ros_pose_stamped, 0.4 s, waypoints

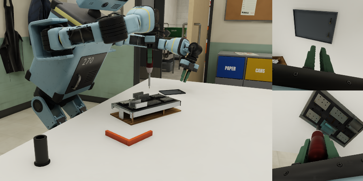R 433 11 255, 1 5 -100, 33 -94 -4, 33. L 529 388 89, -24 -26 -93, 79 51 -35, 12. Base. Camera 851 -1163 422, -37 89 -25, 92 39 2
right_pose: {position: {x: 0.4326, y: 0.0106, z: 0.2547}, orientation: {x: -0.985, y: -0.168, z: -0.007, w: 0.024}}
right_gripper: {position: 0.0330}
left_pose: {position: {x: 0.5289, y: 0.3876, z: 0.0893}, orientation: {x: -0.465, y: -0.867, z: 0.175, w: 0.047}}
left_gripper: {position: 0.0123}
base: {forward: 0.0000, left: 0.0000, turn_left: 0.000}

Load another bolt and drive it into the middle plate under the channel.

right_pose: {position: {x: 0.4242, y: 0.0027, z: 0.2221}, orientation: {x: -0.986, y: -0.168, z: -0.001, w: 0.002}}
right_gripper: {position: 0.0005}
left_pose: {position: {x: 0.5236, y: 0.3964, z: 0.0449}, orientation: {x: -0.404, y: -0.902, z: 0.137, w: 0.062}}
base: {forward: 0.0000, left: 0.0001, turn_left: 0.000}
